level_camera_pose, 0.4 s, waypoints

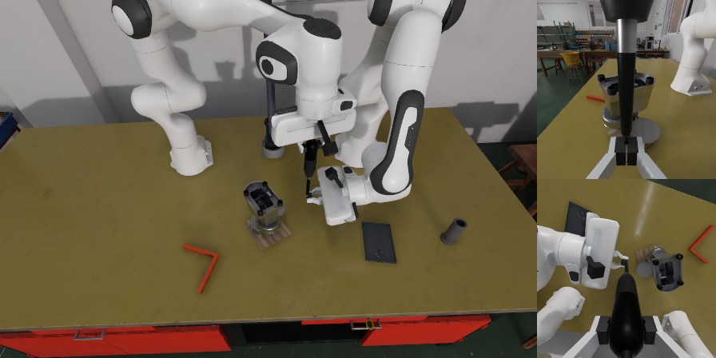R 88 488 551, 0 100 0, -96 0 -28, 33. L 98 696 550, -99 14 -2, -3 0 100, 2. Camera 884, -3 74 67, 100 4 0
R522622388500600500404500472033 L525674387401514498497500600002

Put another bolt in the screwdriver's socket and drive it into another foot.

R522624388500600500404500472000 L525674387401514498497500600000
